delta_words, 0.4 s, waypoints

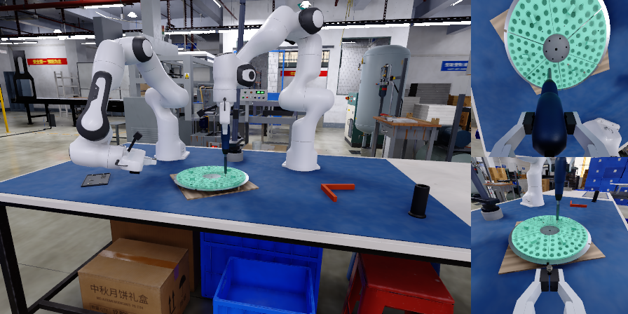R -317 277 1009, 95 17 25, 26 0 -97, 2. L -39 156 1049, 1 100 0, -3 0 100, 36. Camera 380, 0 24 97, 100 -1 0

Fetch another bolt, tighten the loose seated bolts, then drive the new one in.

R right 0 close 2 L down 3 close 10
